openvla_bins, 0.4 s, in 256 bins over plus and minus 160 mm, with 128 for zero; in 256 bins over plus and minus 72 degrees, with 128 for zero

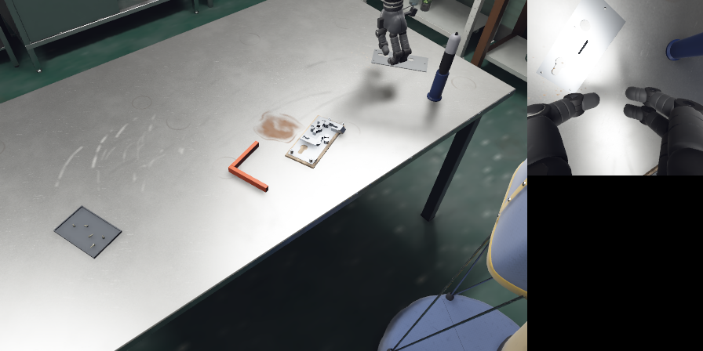R 428 -395 1559, 15 71 69, 29 63 -72, 37, tips 0 -35 160, 15 25 160, -15 24 160. Base. Camera 997, 0 -65 -76

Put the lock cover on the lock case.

161 109 173 136 148 162 42 128 132 128 128 125 128 128 124 128 128 128 128
